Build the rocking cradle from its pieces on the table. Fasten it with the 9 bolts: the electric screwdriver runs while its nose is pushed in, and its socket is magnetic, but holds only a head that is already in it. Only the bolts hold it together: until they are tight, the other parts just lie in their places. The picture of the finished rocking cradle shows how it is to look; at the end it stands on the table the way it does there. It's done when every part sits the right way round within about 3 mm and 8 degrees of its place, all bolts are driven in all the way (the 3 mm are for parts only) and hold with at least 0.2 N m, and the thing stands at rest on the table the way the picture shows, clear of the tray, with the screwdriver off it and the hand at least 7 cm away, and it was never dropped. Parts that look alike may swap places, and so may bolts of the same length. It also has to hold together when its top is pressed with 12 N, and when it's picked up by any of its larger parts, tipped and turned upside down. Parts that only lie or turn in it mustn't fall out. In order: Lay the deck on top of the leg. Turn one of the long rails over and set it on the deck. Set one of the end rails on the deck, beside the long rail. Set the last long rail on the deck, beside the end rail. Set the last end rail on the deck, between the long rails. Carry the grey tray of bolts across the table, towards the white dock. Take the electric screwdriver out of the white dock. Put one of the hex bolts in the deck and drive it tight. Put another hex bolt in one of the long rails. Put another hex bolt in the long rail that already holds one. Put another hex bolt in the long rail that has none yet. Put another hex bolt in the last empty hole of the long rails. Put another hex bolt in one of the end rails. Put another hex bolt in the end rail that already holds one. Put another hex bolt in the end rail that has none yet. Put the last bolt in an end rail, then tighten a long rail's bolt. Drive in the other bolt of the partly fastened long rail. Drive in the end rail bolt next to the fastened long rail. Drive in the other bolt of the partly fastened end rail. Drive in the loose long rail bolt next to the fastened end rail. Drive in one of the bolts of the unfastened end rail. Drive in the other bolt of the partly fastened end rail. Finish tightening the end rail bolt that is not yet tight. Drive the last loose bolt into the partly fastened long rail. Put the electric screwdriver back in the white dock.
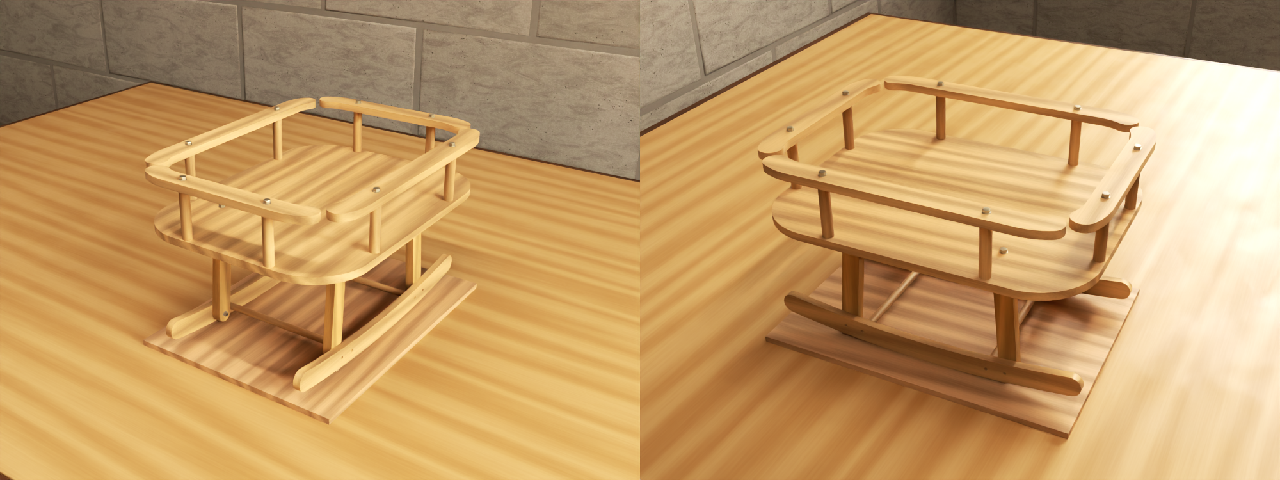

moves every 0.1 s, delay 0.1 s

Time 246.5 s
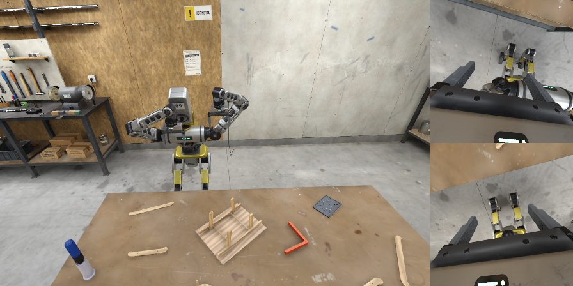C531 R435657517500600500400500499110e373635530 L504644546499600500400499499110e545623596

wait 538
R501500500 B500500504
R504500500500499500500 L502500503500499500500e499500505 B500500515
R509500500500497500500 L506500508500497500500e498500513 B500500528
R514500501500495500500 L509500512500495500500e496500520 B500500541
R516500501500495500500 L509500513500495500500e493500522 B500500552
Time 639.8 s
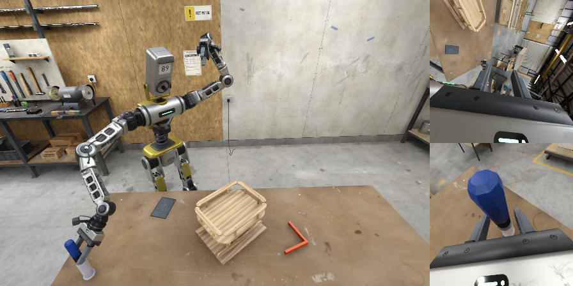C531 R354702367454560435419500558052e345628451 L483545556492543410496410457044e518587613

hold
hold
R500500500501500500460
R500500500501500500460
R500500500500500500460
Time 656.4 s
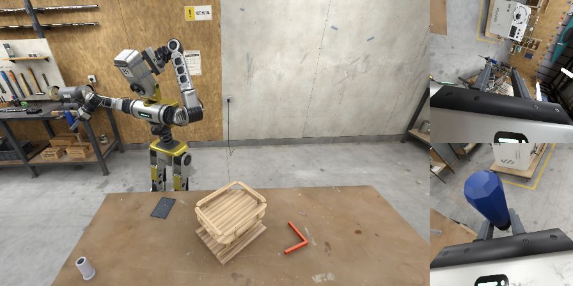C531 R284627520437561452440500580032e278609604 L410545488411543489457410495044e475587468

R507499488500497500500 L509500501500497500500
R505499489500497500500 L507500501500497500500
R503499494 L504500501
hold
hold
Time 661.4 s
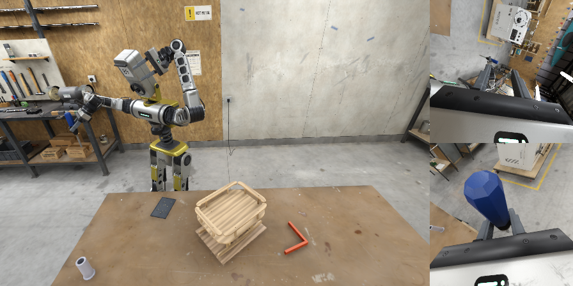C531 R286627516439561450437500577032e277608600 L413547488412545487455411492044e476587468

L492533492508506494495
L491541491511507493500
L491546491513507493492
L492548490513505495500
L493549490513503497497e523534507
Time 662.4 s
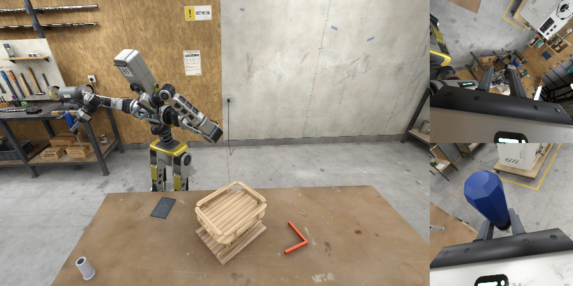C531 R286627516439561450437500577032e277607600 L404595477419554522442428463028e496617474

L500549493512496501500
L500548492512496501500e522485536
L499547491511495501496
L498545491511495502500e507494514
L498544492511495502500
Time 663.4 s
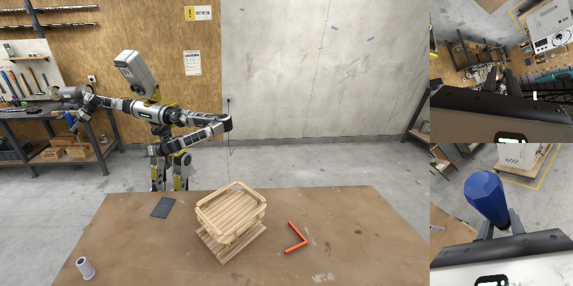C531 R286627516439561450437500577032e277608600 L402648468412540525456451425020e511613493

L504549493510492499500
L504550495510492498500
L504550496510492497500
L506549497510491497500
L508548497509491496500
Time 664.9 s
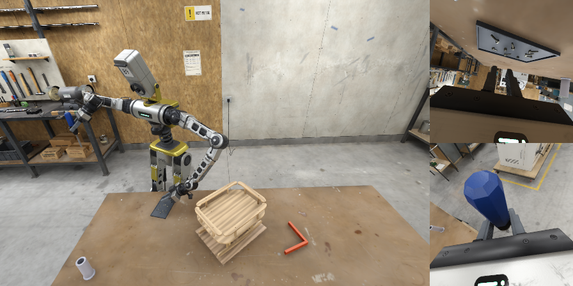C531 R286627516438561450437500577032e277607600 L417724467417555505494499400020e503635484

L502512500
L501507499
hold
hold
hold
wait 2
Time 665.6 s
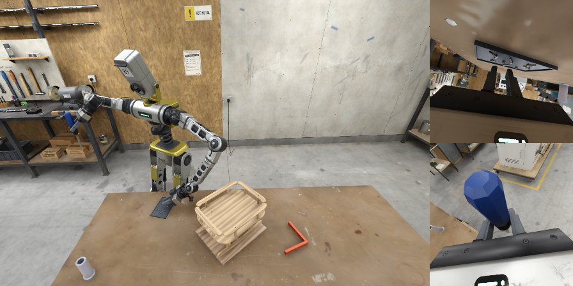C531 R286627516439561450437500577032e277608600 L418729467418556505494500400020e501640484

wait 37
L501500500500500500494
L501501500
L501502500500500500497
L501504501500499500500
L500506500500498500500
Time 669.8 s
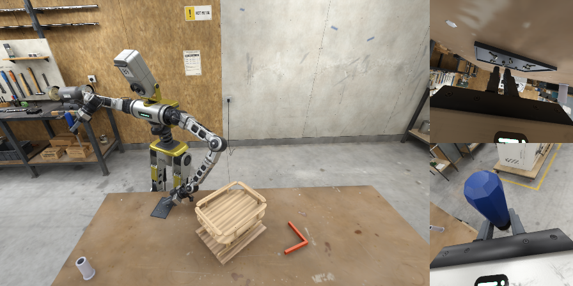C531 R286627516439561450437500577032e277608600 L418729467418556505494500400011e501640484

L500506500
L500504500
L500503500
L500503500
L500503500
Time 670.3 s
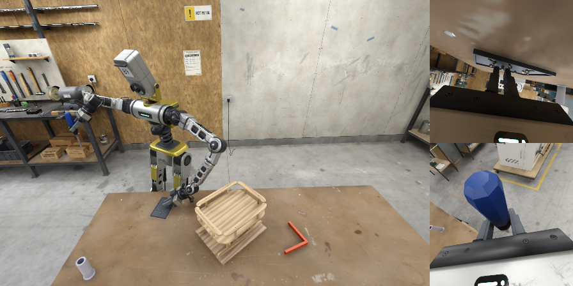C531 R286627516439561450437500577032e277608600 L418732467418556503496500400011e501642484

L499502500
hold
L500501500
L500501500500500500489
hold
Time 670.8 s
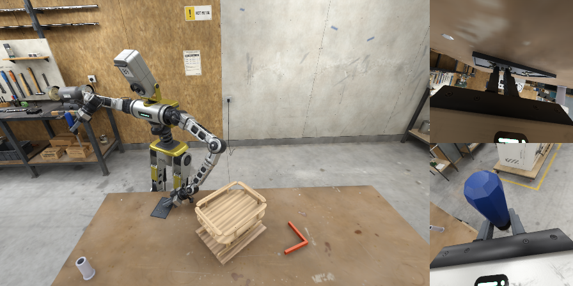C531 R286627516439561450437500577032e277608600 L418732467417556503496500400011e500642484

hold
hold
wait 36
L501499501
L501495501
L500488499501499500500
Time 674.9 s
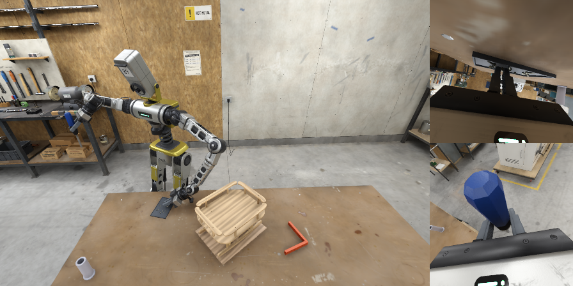C531 R286627516439561450437500577032e277608600 L418732467418556503496500400006e501642484

L501481497502498501500
L504474494505497502500
L507469489509496502500
L512465484514493502500
L515462481518491501500
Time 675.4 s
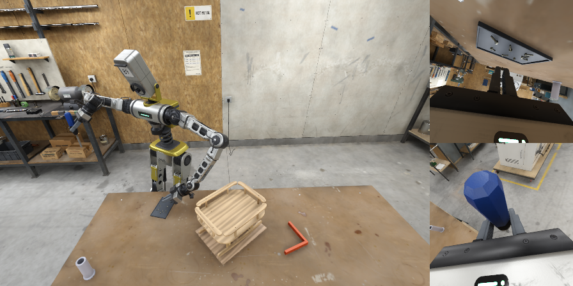C531 R286627516438561450437500577032e277608600 L420721464416555504501508400006e504634485

L517461479521490500500
L519462476523489498500
L522463475524489496500
L524465478525488494500
L527466479525487492500
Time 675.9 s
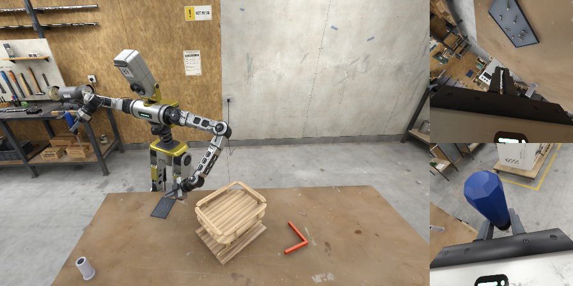C531 R286627516439561450437500577032e277608600 L429699452417555509520545413006e508621489

L529466479524486490500
L530468479523485489500
L530470479523483488500
L531472480523482487500
L531476482522482487500
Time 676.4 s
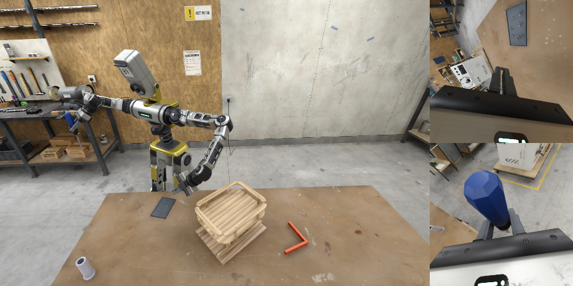C531 R286627516439561450437500577032e277608600 L445681440426566514552569450006e510614492

L531481484520480487500
L532486485519479486500
L532490487519479486500
L531494489518478486500
L530497491517477486500
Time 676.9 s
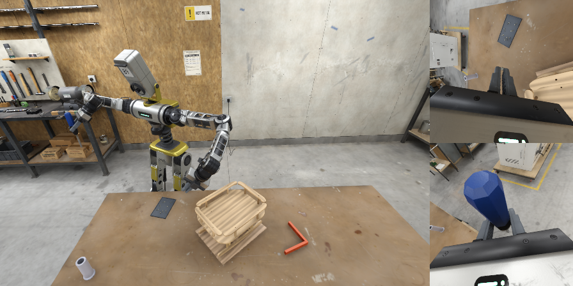C531 R286627516439561450437500577032e277608600 L463671431440578516579561501006e510614491

L529499494516477487500
L528502495515477487500
L528504495515476487500
L527507495514475487500
L526509496513475488500
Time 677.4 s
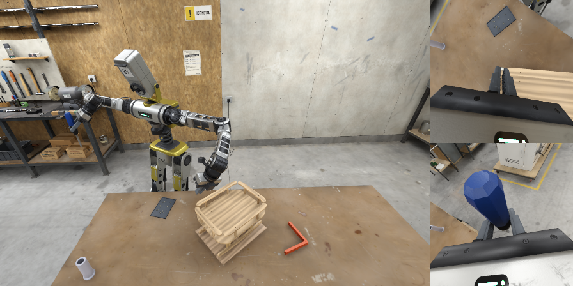C531 R286627516439561450437500577032e277608600 L479671426454587517579531553006e508616489

L524511498512477489500
L522514499510479490500
L516518499507484492500
L510520500505490495500
L505522500503494497500
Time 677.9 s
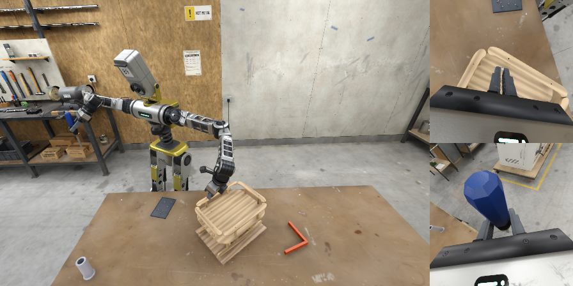C531 R286627516439561450437500577032e277608600 L491678425465592519554504584006e507620486

L502524499
L501524500
L501523500
L501521500
L500518500
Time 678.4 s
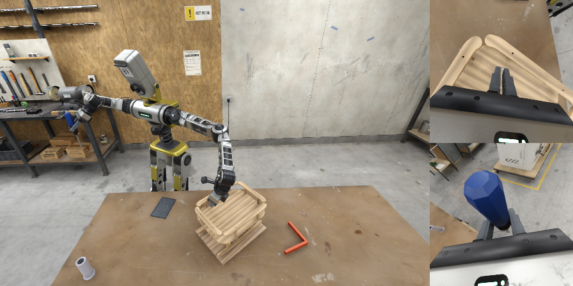C531 R286627516439561450437500577032e277608600 L492690425466592519549500587006e505624484

L500513500
L500510500
L500506500
hold
hold
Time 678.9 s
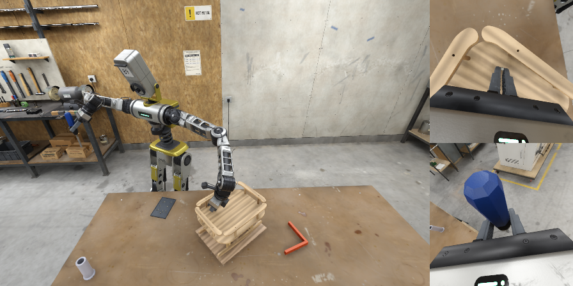C531 R286627516439561450437500577032e277608600 L492697425466592519549500587006e504627483

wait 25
L500501500
L500502499
L500503499
L500503500
L500503500
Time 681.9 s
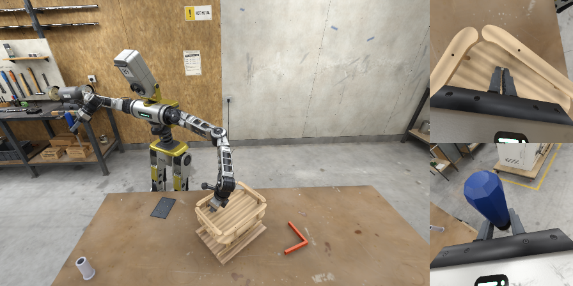C531 R286627516439561450437500577032e277608600 L492698424466592519549500587006e504628483

L500503500
hold
L501501500
hold
L500501500
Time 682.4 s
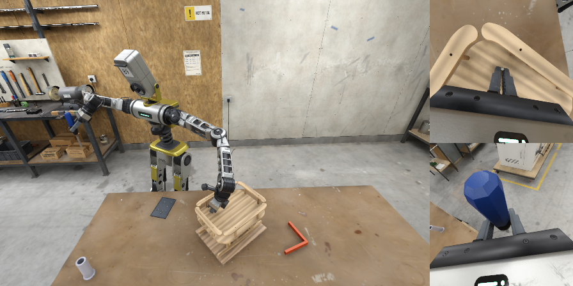C531 R286627516439561450437500577032e277608600 L492699424466592519549500587006e503629483

hold
L500500500
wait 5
L500501500
L500502500
hold
hold
L500500500500500500514
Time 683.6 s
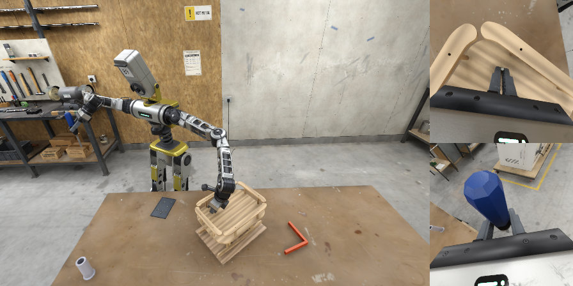C531 R286627516439561450437500577032e277608600 L492700424466592519549500587006e503629483

L500500500500500500507
hold
hold
hold
hold
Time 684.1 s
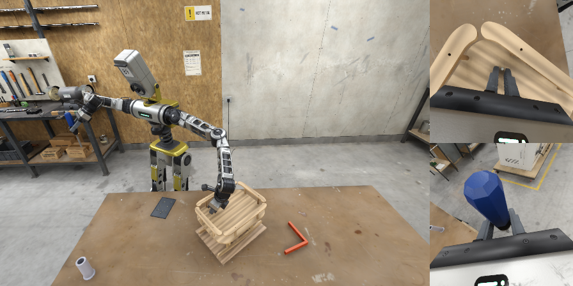C531 R286627516439561450437500577032e277608600 L492700424466592519549500587013e503629483

hold
hold
hold
hold
hold
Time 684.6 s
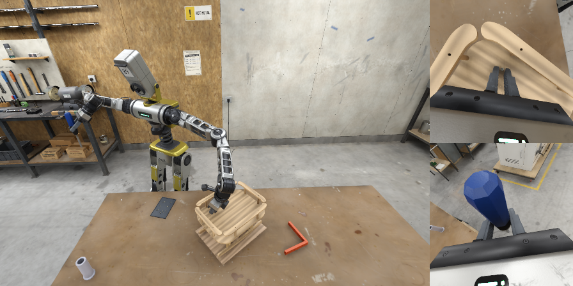C531 R286627516439561450437500577032e277608600 L492700424466592519549500587013e503629483

hold
hold
hold
hold
hold
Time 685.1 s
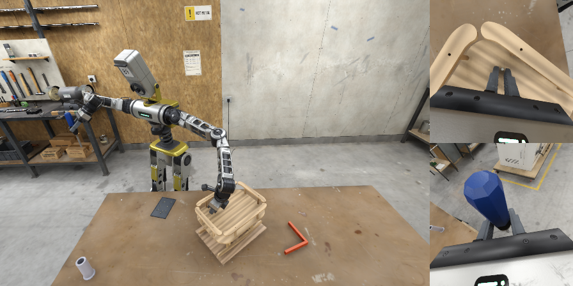C531 R286627516439561450437500577032e277608600 L492700424466592519549500587013e503629483

hold
hold
hold
hold
hold
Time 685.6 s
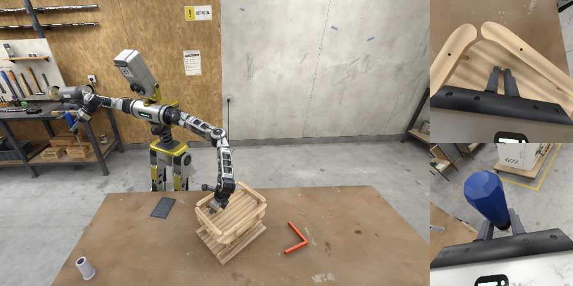C531 R286627516439561450437500577032e277608600 L492700424466592519549500587013e503629483

hold
hold
hold
hold
hold
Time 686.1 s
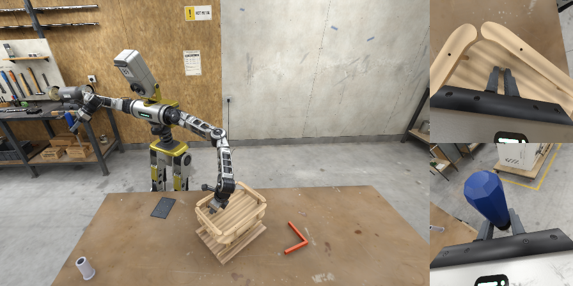C531 R286627516439561450437500577032e277608600 L492700424466592519549500587013e503629483

hold
hold
hold
hold
hold
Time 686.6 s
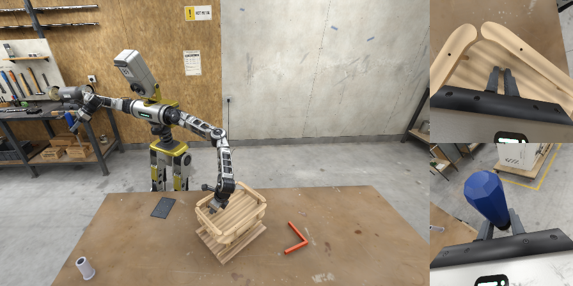C531 R286627516439561450437500577032e277608600 L492700424466592519549500587013e503629483

hold
hold
hold
hold
hold
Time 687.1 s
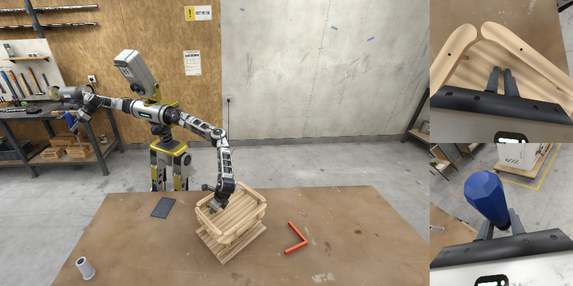C531 R286627516439561450437500577032e277608600 L492700424466592519549500587013e503629483

hold
hold
hold
hold
hold
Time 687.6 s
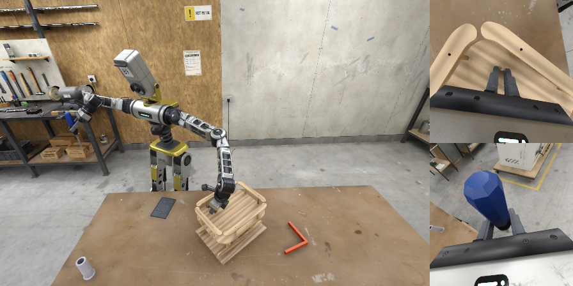C531 R286627516439561450437500577032e277608600 L492700424466592519549500587013e503629483

hold
hold
hold
hold
hold
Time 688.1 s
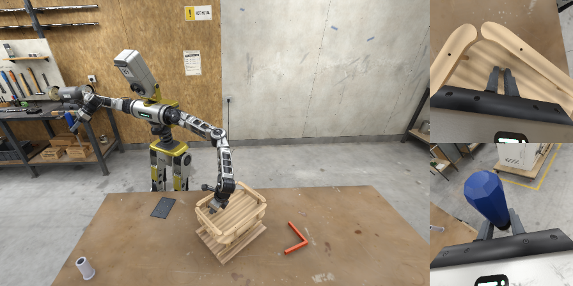C531 R286627516439561450437500577032e277608600 L492700424466592519549500587013e503629483

hold
hold
hold
hold
hold
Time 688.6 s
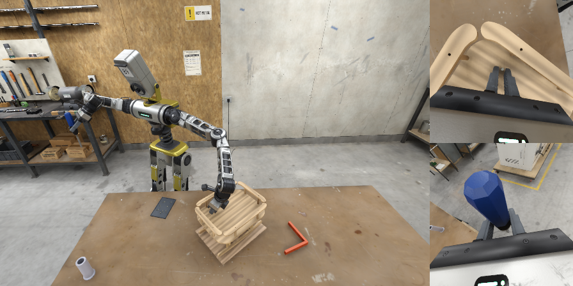C531 R286627516439561450437500577032e277608600 L492700424466592519549500587013e503629483

hold
hold
hold
hold
hold
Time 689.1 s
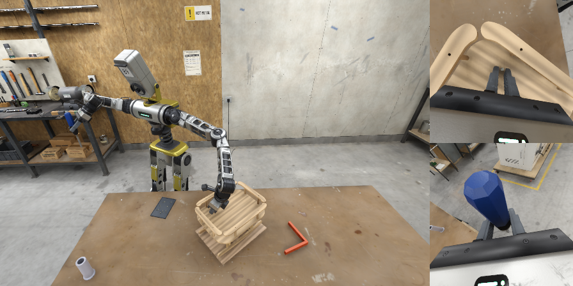C531 R286627516439561450437500577032e277608600 L492700424466592519549500587013e503629483

hold
hold
hold
hold
hold
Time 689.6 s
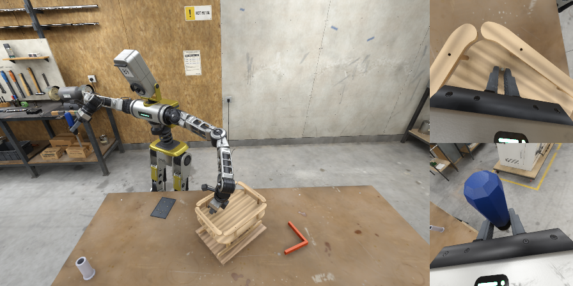C531 R286627516439561450437500577032e277608600 L492700424466592519549500587013e503629483

hold
hold
hold
hold
hold
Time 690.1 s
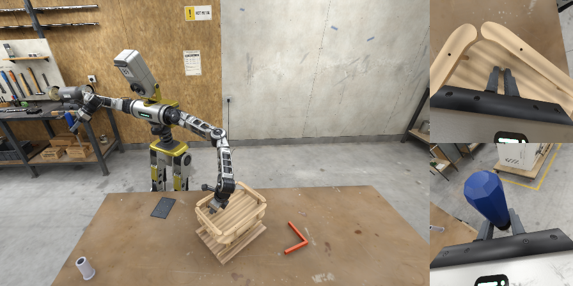C531 R286627516439561450437500577032e277608600 L492700424466592519549500587013e503629483

hold
hold
hold
hold
hold
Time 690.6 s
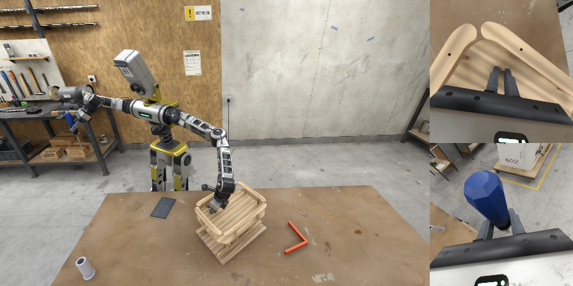C531 R286627516439561450437500577032e277608600 L492700424466592519549500587013e503629483

hold
hold
hold
hold
hold
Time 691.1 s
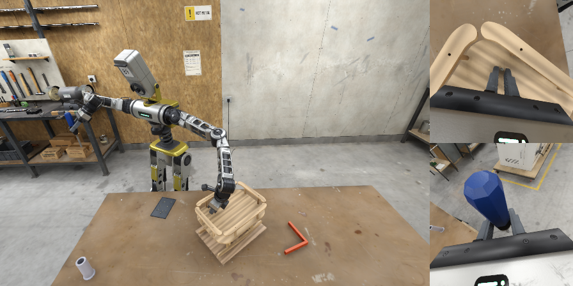C531 R286627516439561450437500577032e277608600 L492700424466592519549500587013e503629483

hold
hold
hold
hold
hold
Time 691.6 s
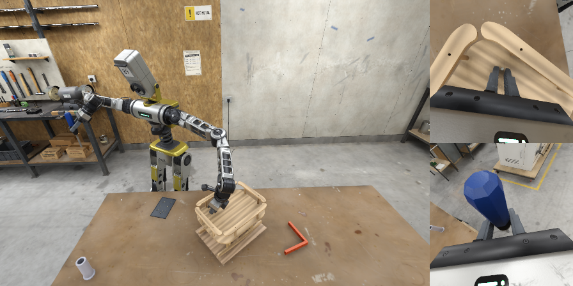C531 R286627516439561450437500577032e277608600 L492700424466592519549500587013e503629483

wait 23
L500497501
L501493501
L502487500
L502481500
L501476500
L500472499
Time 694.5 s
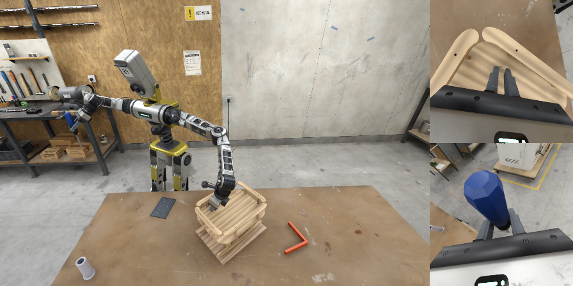C531 R286627516438561450437500577032e277608600 L493695425466592519549500587013e504626484

L497470499499501501500
L492469501498501502500
L483468504495503504500
L475468506492505506500
L468469507490506508500e510476520
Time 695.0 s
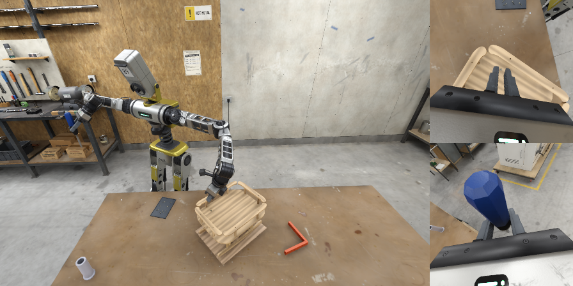C531 R286627516438561450437500577032e277608600 L489678425464592516551505586013e508618488

L462471506488507510500
L459472507486508510500
L459471508486508510500
L458468509486508511500
L456466509486508511500
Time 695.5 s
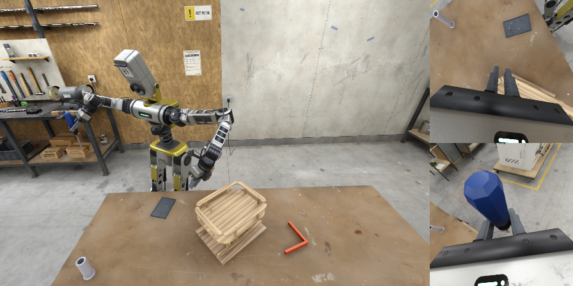C531 R286627516438561450437500577032e277608600 L468661430450586501559533574013e512606499

L456465508486508511500e504499512
L457466507486508511500
L458467507486509511500
L458468507486509511500
L457468507486508511500
